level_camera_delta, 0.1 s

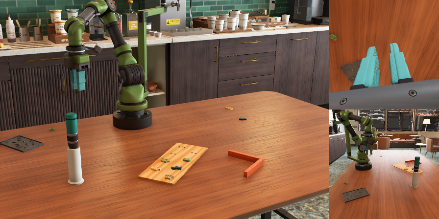R -323 388 1531, 1 100 0, 73 -1 -69, 21. Camera 605, 0 30 95, 100 0 0

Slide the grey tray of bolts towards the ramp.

R451517501500497501503
